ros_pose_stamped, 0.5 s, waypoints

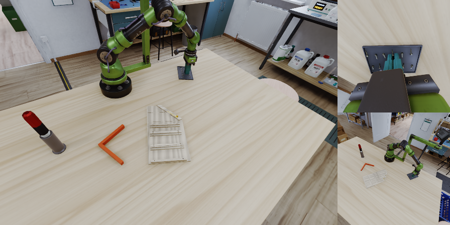R 87 454 15, 0 0 -100, 91 -41 0, 6. Camera 703 -203 584, -50 44 -74, 59 80 8
pose: {position: {x: 0.0874, y: 0.4541, z: 0.0150}, orientation: {x: -0.841, y: -0.541, z: 0.000, w: 0.001}}
gripper: {position: 0.0061}

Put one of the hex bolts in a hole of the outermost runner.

pose: {position: {x: 0.1109, y: 0.4383, z: 0.0522}, orientation: {x: -0.839, y: -0.545, z: 0.001, w: 0.002}}
gripper: {position: 0.0001}
